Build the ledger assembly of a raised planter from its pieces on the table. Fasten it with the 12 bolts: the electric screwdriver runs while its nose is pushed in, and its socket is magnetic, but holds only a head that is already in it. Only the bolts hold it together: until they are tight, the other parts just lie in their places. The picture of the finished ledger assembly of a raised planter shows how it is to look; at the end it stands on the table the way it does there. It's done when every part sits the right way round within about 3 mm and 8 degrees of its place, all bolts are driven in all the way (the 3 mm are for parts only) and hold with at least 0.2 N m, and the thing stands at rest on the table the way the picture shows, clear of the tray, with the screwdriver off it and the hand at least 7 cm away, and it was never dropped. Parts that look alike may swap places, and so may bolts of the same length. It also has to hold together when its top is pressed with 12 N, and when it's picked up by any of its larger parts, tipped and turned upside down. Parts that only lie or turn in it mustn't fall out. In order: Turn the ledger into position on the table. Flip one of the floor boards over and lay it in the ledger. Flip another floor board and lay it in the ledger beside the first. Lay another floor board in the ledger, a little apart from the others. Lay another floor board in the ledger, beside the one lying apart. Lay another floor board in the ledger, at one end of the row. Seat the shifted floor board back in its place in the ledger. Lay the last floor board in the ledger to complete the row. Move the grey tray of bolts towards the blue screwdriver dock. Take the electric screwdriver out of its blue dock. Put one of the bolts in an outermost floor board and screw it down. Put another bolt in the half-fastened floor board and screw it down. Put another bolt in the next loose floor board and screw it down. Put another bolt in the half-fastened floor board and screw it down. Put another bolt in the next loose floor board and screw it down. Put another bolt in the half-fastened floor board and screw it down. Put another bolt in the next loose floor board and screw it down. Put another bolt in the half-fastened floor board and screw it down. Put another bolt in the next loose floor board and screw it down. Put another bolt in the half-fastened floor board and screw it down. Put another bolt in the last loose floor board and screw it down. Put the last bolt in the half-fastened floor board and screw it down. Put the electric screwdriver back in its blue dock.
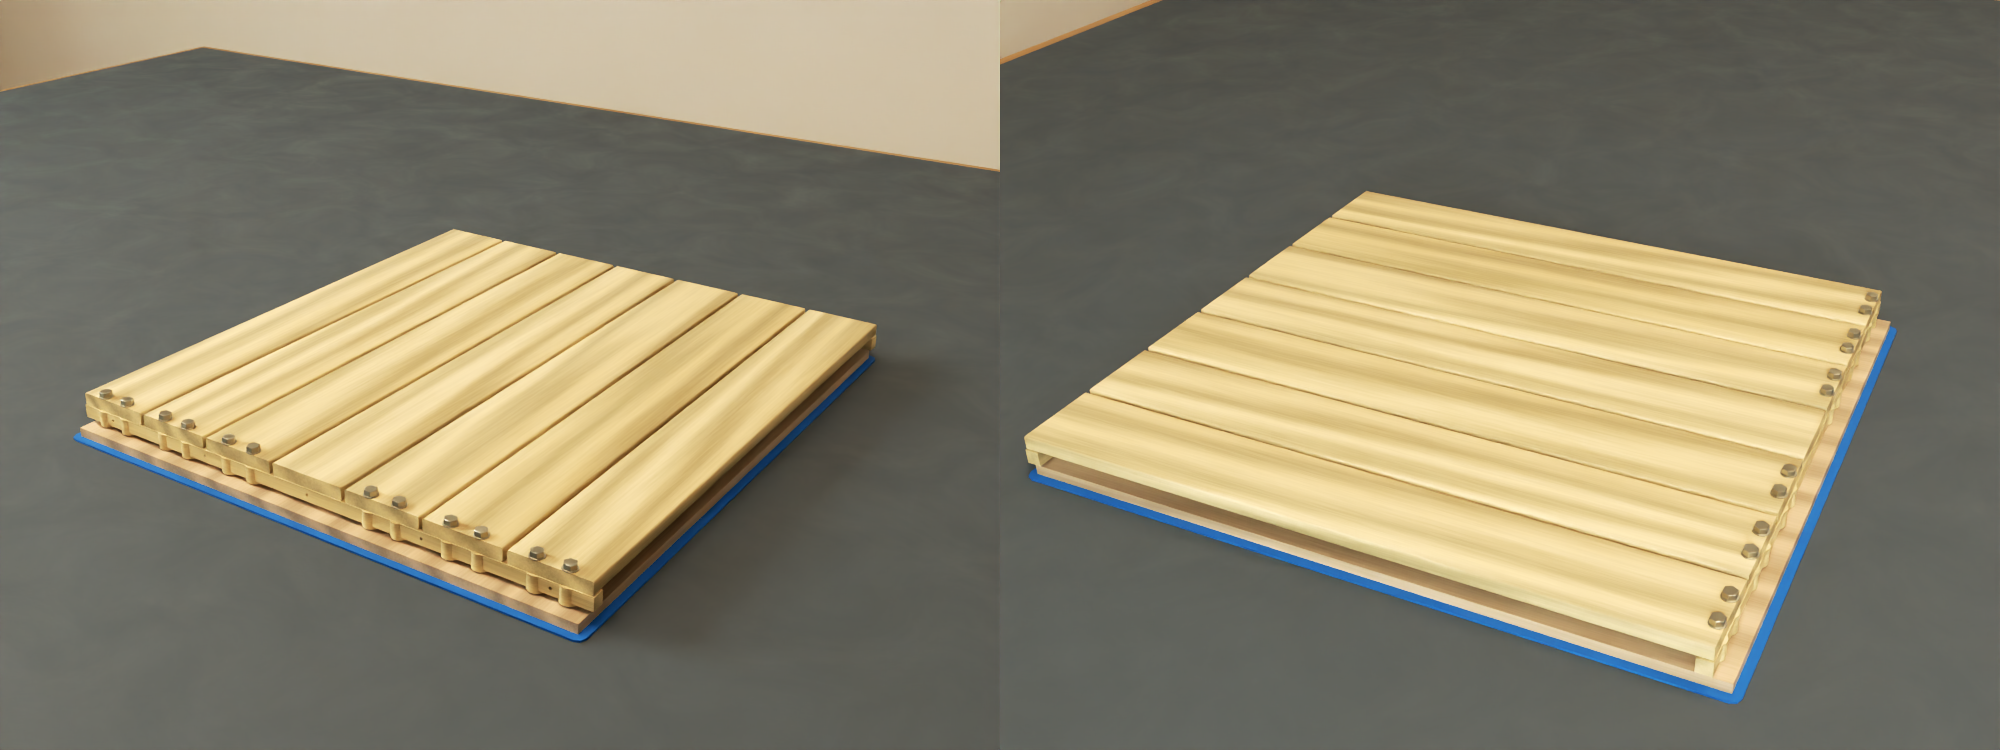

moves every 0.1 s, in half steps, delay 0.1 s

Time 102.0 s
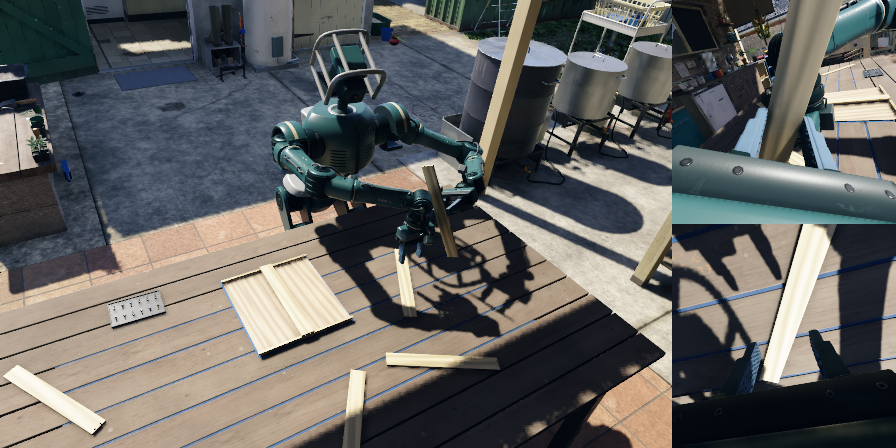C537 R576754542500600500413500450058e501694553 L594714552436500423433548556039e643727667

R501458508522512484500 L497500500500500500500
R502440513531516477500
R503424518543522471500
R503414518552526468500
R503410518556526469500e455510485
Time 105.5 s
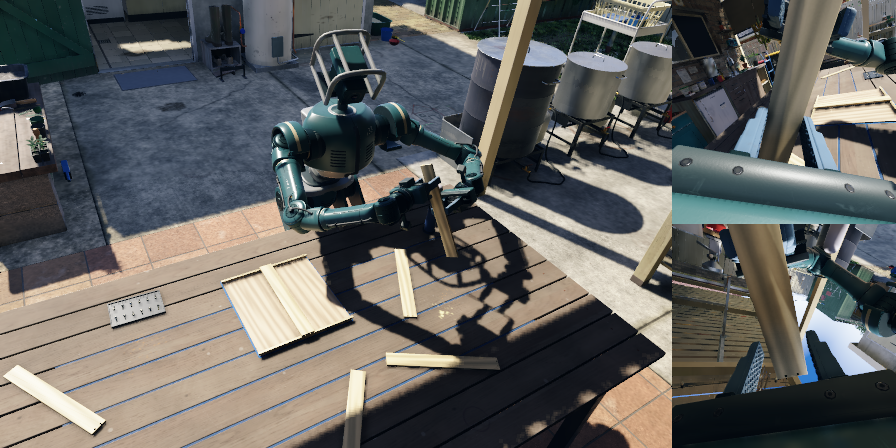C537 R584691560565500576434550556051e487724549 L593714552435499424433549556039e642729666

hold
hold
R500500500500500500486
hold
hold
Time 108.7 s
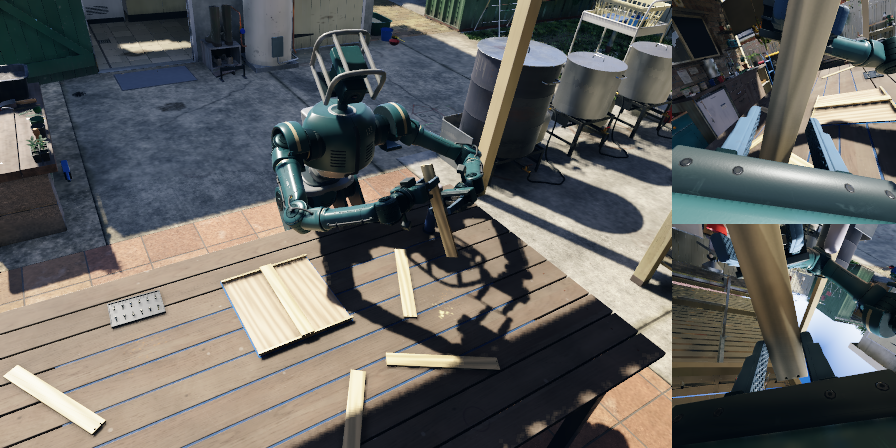C537 R584691561565500576434550556039e487724549 L593714553435499424433550556055e642729667

R477512496489498504500 L529500533501500498500
R460520491481498507500 L534498540504500495500e506498539
R440532487471496509500 L532494536512500486500
R422540483463496513500 L525492529520502477500
R412546479457494516500 L515486519527504465500
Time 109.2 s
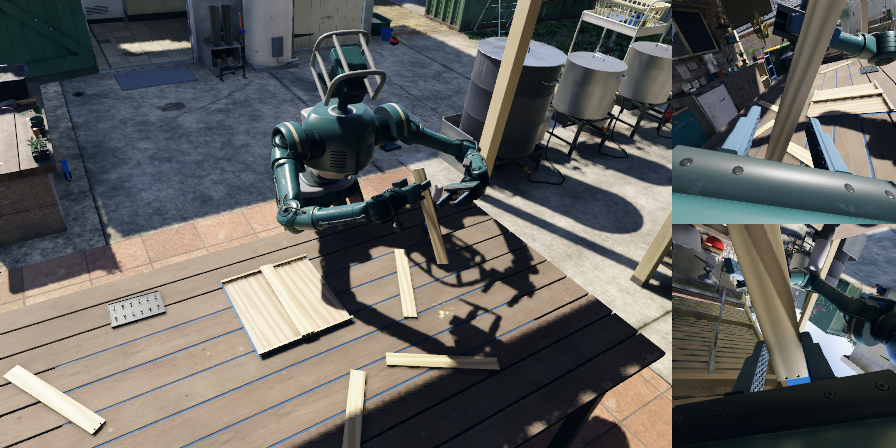C537 R576696559564514576431554548039e481723548 L600714561436505424435550558055e644728676

R406552477456492517500 L511490509537504458500
R403556477456490517500 L509492502542504452500
R403558477456488517500 L506500500545504449500
R406558477457488519500 L508506499545504449500
R408558475459488520500 L510510501546506447500e482426426
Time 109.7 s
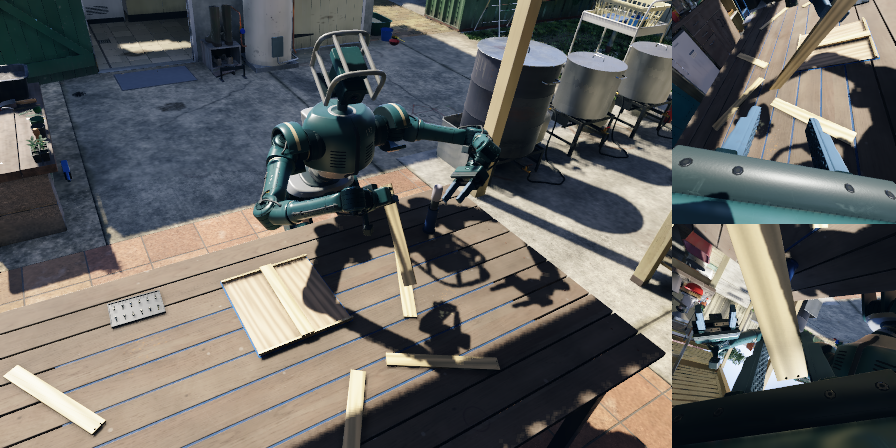C537 R552709553554550567420557521039e463718546 L603711564443551435457549576055e646709669

R408560475460486518500 L509512502547508448500
R408560475460486518500e439488513 L507510504548510451500
R408562475462484520500 L509510505550510451500
R409562477463484521500 L509506508548510454500e448434423
R410564475465484519500e442500518 L509506508544510459500
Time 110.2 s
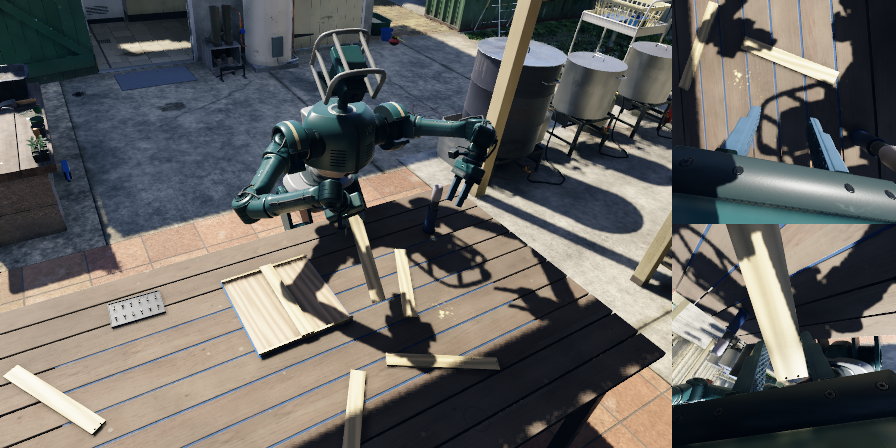C537 R528725547536580549411545493039e447716549 L606713564473591469481526595055e638691648

R412562474465484519500e436486524 L509502508536508465500
R413560475466484521500 L505500507525506477500
R413566478468484522500e440488530 L503502505516504485500
R412572476469484523500
R413566475468484522500
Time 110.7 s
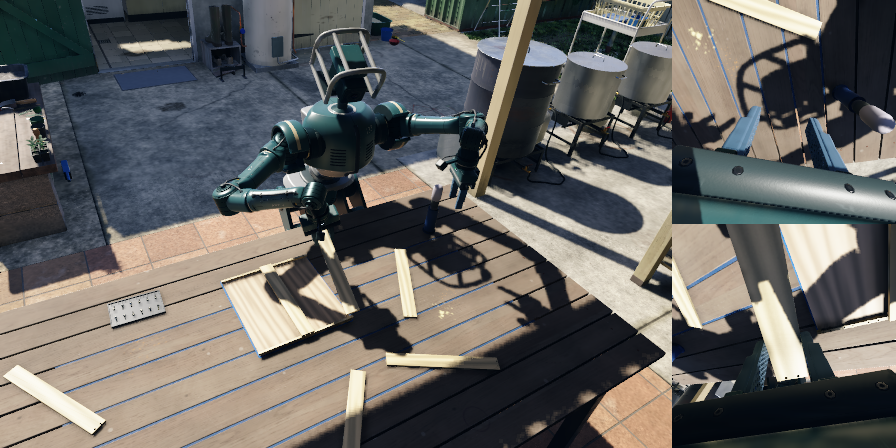C537 R502744540512597523408519467039e428714557 L607715566499600499491501600055e628682635

R415568476469484523500 L500498500500500500500
R419566477472484523500
R429558478476486522500
R441548483479488519500
R460534489484492512500
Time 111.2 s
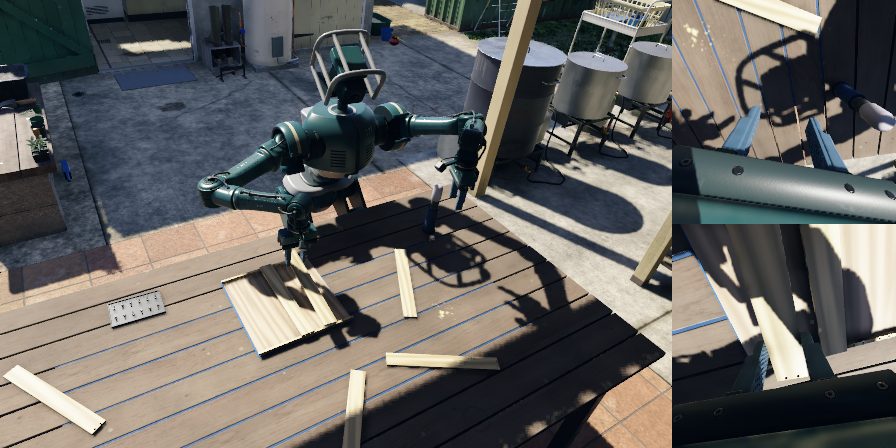C537 R483759535492600500412493454039e419714565 L608714566500600499491501600055e627682635

R473522492491494508500
R487510497
R496502499
hold
hold
hold
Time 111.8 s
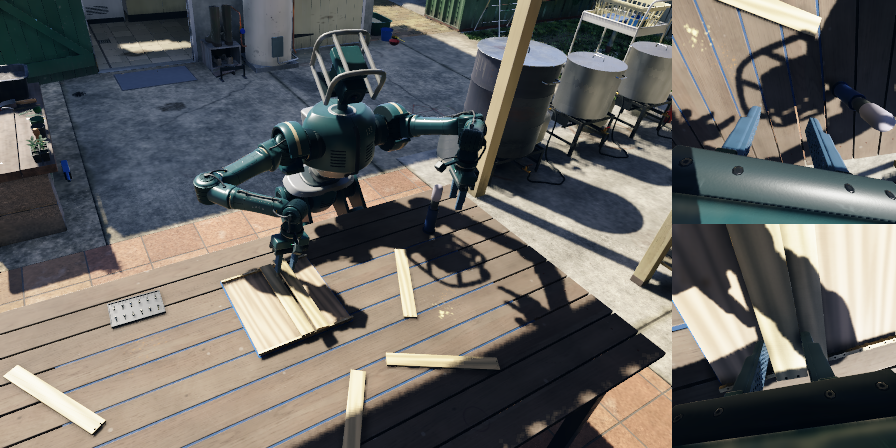C537 R477765533486599492415484450039e415714568 L607714566499600499491501600055e627682635

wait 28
R499502502
R499506504
R498510509
R498514514
R496516517
R495514515498502499500
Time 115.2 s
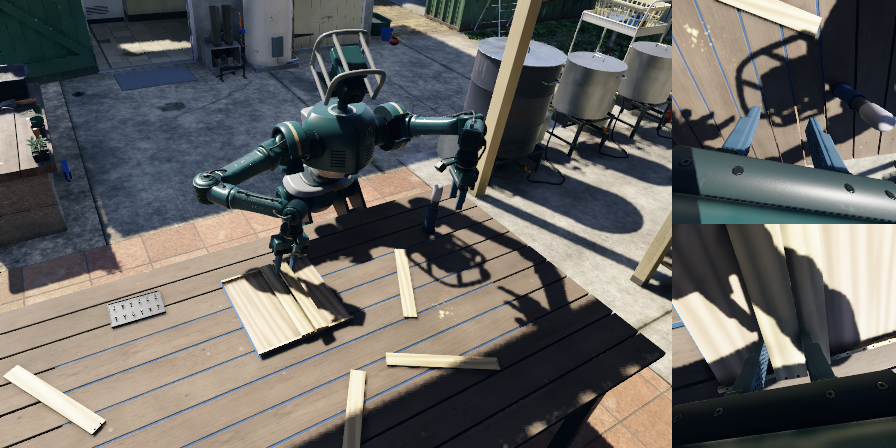C537 R476766535486599492415484450039e414714569 L607714566499600499491501600055e627682635

R496510510
hold
hold
hold
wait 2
R500502500
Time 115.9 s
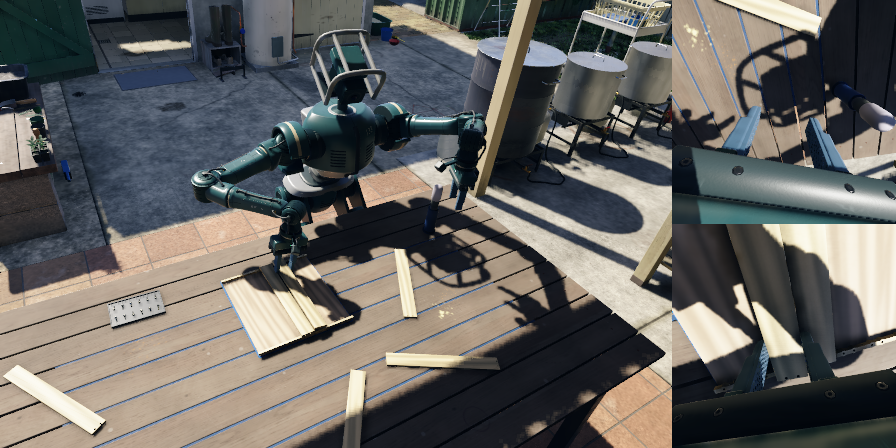C537 R476769537486599491414484451039e413714570 L607714566499600499491501600055e627682635

R501504498
R501508498
R500508500
R500508500
R500500500
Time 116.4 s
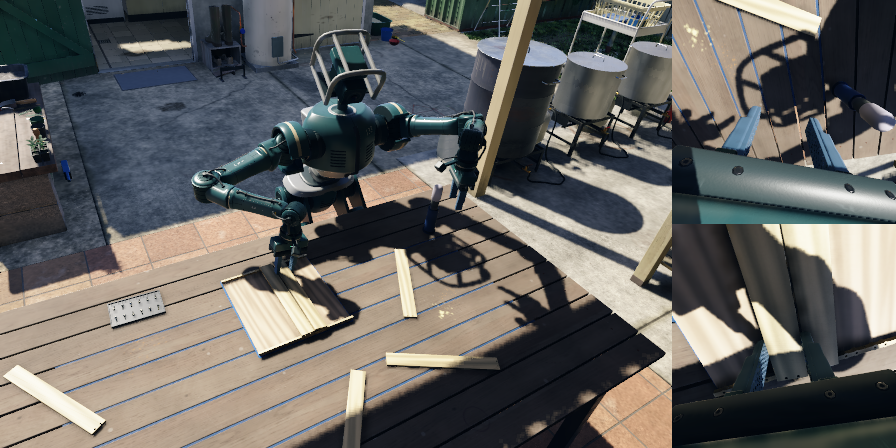C537 R476770537486599491414484451039e413714570 L607714566499600499491501600055e627682635

hold
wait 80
R500500500500500500514
hold
R500500500500500500503
hold
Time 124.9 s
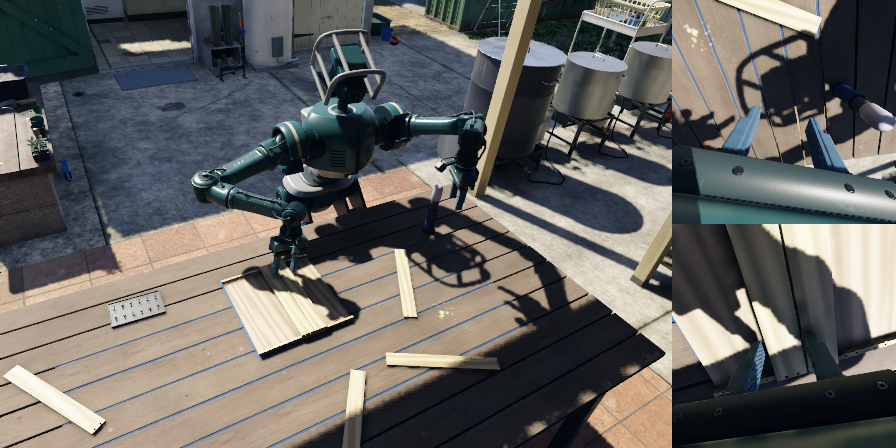C537 R476770537486599491414484451053e413714570 L607714566499600499491501600055e627682635

hold
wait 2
R500498500
R500494500
R500484500
R500472500
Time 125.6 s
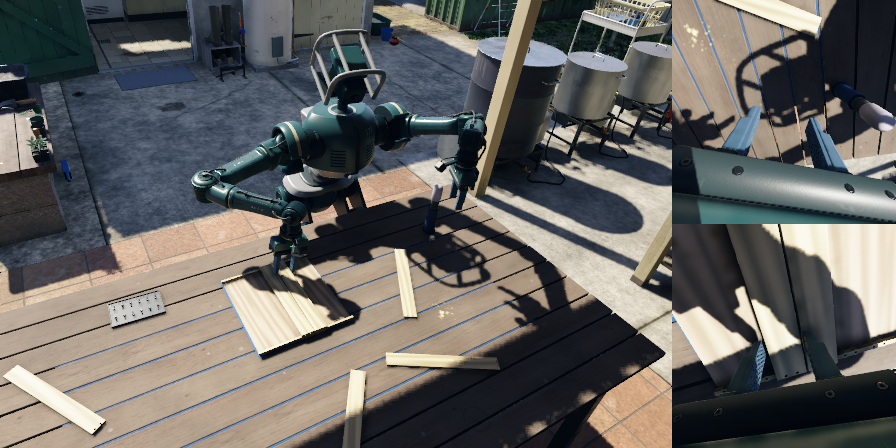C537 R476768537486599491414484451047e413714570 L607714566499600499491501600055e627682635

R499458502
R499452502
R502448501
R502454501
R500464500
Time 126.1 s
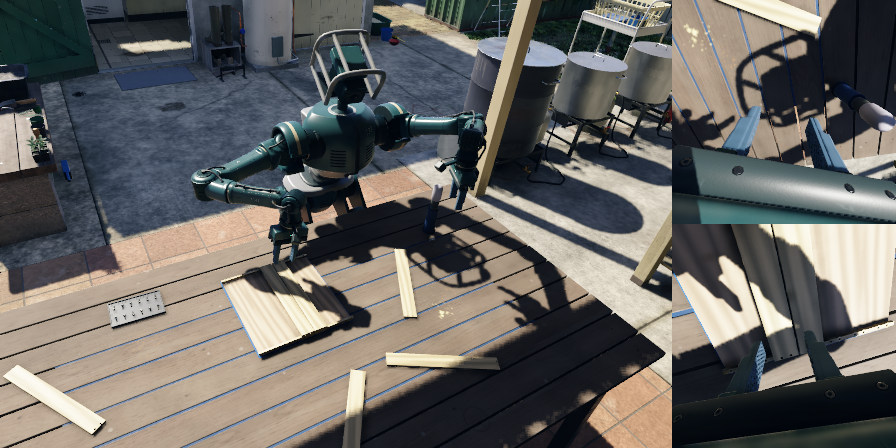C537 R476756537487599491414484451047e413712569 L607714566499600499491501600055e627682635

R500480500
R500490500
hold
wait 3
B500499500
B500496500
